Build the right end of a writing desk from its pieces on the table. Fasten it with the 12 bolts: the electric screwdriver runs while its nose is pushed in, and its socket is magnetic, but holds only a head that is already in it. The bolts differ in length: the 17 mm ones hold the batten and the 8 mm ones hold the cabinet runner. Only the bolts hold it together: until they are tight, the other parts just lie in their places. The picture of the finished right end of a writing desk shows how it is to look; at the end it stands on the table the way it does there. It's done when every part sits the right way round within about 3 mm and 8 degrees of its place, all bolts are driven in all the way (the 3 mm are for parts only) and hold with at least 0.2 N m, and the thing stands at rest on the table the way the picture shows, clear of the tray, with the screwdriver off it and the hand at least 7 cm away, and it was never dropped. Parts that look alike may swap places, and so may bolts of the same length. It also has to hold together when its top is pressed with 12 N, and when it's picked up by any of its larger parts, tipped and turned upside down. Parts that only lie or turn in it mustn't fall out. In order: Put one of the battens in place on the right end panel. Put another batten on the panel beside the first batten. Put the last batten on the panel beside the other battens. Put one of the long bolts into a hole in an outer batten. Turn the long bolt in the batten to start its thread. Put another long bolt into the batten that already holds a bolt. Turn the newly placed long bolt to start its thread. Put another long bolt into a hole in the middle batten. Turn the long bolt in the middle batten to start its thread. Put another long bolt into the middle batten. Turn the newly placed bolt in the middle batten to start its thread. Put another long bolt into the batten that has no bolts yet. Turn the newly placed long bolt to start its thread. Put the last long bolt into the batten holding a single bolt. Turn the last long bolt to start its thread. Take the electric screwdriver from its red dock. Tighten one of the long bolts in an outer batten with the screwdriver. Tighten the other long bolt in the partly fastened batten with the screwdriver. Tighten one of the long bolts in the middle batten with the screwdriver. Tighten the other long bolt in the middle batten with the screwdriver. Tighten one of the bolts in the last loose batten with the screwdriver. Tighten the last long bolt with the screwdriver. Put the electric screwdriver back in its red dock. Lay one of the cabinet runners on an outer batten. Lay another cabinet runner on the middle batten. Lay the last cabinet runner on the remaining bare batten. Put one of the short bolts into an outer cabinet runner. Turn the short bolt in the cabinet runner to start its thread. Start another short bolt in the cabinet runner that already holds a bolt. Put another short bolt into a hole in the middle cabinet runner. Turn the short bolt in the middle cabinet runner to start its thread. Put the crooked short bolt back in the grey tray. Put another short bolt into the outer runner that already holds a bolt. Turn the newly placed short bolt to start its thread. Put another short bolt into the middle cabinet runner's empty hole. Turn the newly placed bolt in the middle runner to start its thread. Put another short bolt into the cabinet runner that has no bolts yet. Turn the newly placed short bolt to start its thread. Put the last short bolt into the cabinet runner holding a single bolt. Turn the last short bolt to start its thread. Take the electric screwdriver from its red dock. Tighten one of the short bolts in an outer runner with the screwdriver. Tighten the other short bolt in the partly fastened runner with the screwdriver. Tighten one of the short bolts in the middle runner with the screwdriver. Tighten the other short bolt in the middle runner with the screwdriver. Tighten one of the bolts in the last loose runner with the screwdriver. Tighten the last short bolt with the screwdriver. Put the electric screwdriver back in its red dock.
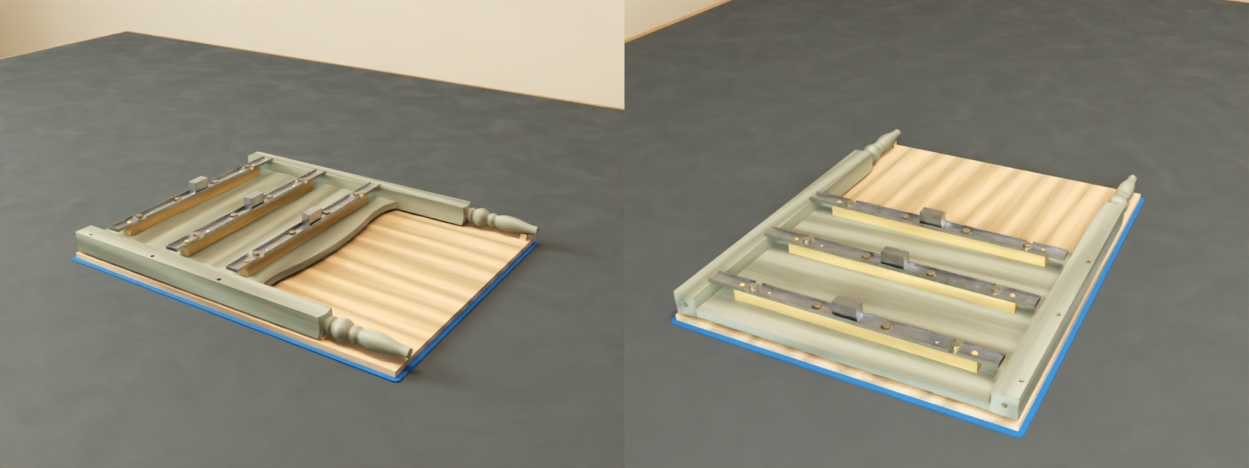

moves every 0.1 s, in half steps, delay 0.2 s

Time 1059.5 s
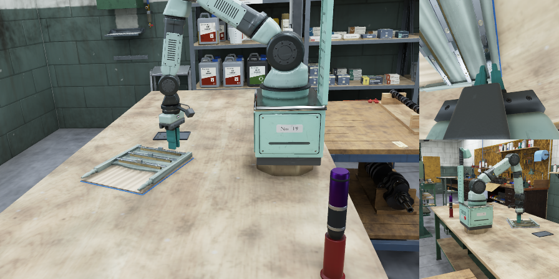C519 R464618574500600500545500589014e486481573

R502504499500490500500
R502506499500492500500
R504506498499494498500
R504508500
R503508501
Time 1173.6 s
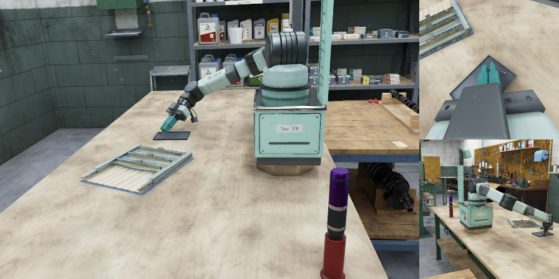C519 R446619637443560443430500571006e549551647

R518456431527490473500
R523466420528488471500
R525476410529488473500
R526484407530488474500
R524490408530488474500
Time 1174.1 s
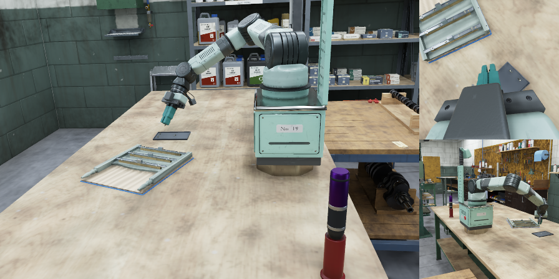C519 R451609619464583458424500565006e540515645

R522492409530490474500
R521498410531490476500
R522502407532488475500e387416377
R524508413531490476500
R524514417530490479500
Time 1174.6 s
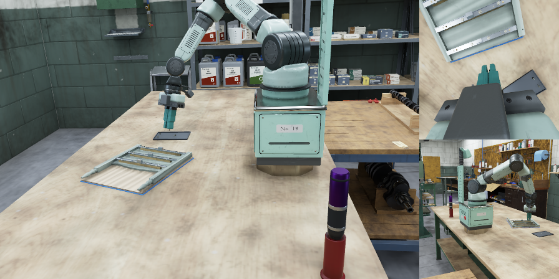C519 R457608594487598482417500556005e512485619

R520520426529490482500
R516522437527492482500
R511522446524494486500
R509524458521494488500
R507524470517494489500
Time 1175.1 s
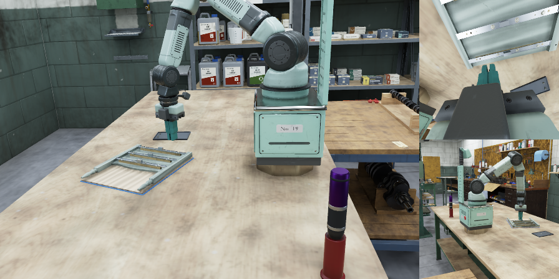C519 R463613576504600507413500550005e491480586

R506522481514496493500
R505518488511496495500
R504514494507498496500
R501512497504498498500
R499510498503498496500
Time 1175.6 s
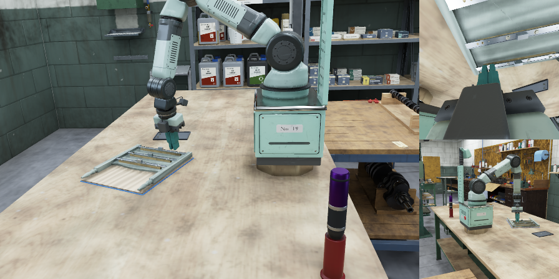C519 R464618571510598520411499546005e484484574

hold
hold
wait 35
R501502502
R498504505
R499504507
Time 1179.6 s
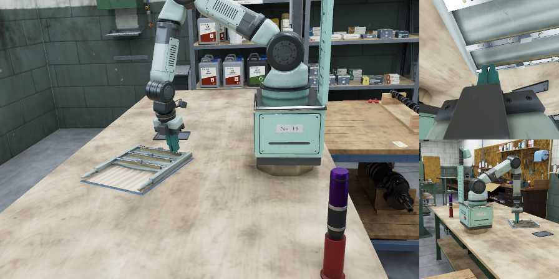C519 R464619571511597521411500546005e483486573

R498504505
R499504503
R499504503
hold
R500502500
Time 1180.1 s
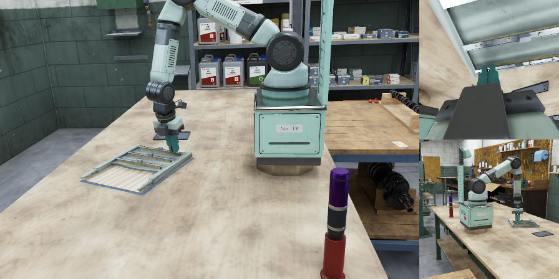C519 R464620572511597521411500546005e483487574

hold
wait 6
R500502500
R500504500
R500504500
R500504500
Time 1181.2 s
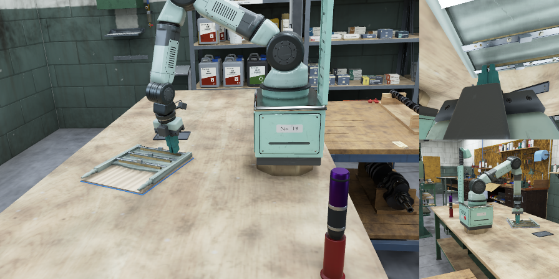C519 R464621572511597521411500546005e482487573

R500500500
hold
hold
hold
hold
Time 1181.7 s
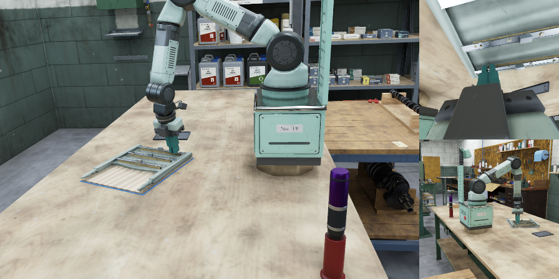C519 R464621572511597521411500546005e482487573

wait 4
R502500499
R505498497
R505498497
hold
R502502499
R501504497
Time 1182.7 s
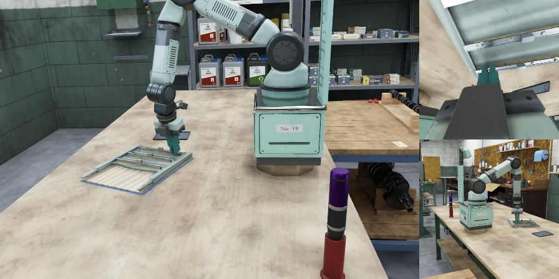C519 R465621571511597521411500546005e482487573

R499506498
R500500500
hold
hold
hold
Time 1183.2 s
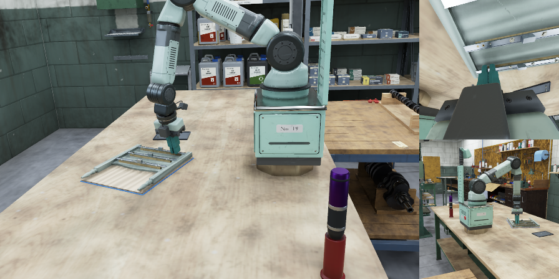C519 R465621571511597521411500546005e482487573

hold
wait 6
R498498501
hold
R500500500
R502502499
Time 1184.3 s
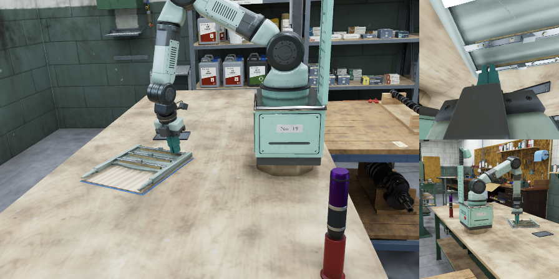C519 R465621571511597521411500546005e482487573

R499506498
R499506498
R499504498
R500504500
hold
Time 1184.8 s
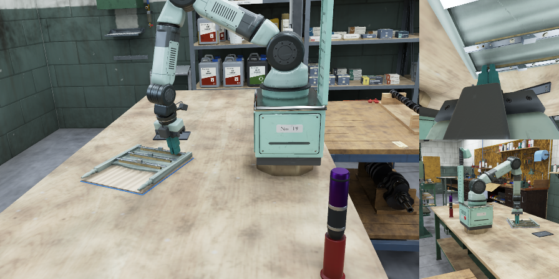C519 R465622571511597521411500546005e482488572

R500500500
hold
hold
hold
hold
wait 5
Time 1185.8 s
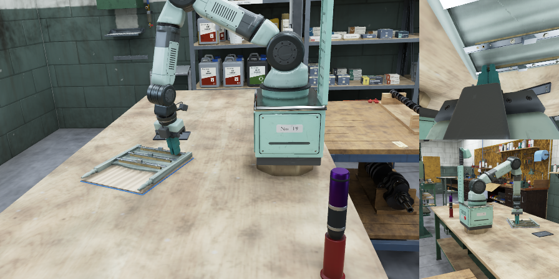C519 R465622571511597521411500546005e482488572

hold
hold
R499500503
R499502503
hold
R500500500
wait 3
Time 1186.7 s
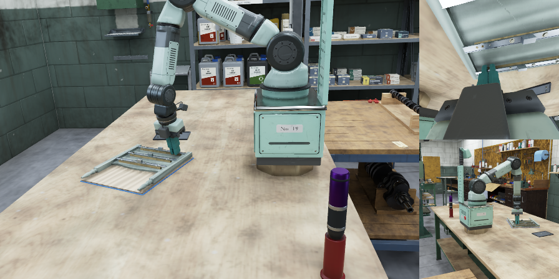C519 R465622571511597521411500546005e482488573

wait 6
R500498500
hold
R499498498
R501500497
R501502497
hold
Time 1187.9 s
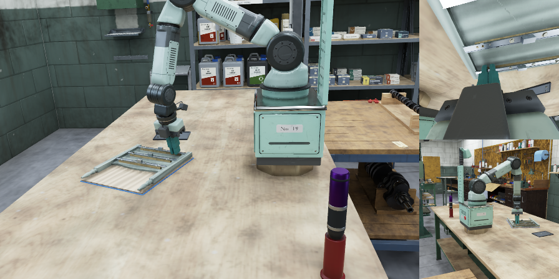C519 R465622571511597521411500546005e482488572

R500504500
hold
R500500500
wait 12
R500502500
hold
R500500500
hold
hold
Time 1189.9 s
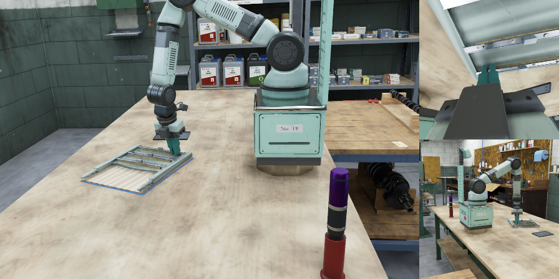C519 R465622571511597521411500546005e482488572

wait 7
R501498502
R498500501
hold
R500502500
R500504500
R500500500
hold
hold
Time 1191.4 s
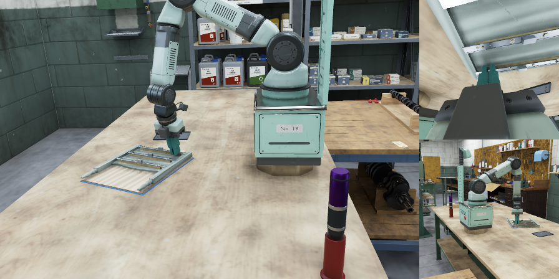C519 R465622571511597521411500546005e482488572

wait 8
R500498500
hold
R499500498
R499502498
R499504498
hold
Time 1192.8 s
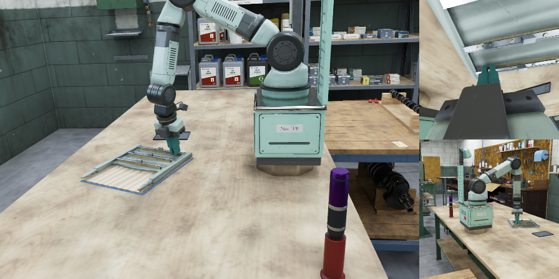C519 R465622571511597521411500546005e482488572

R500500500
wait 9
R500498500
R500500500
hold
R500502500
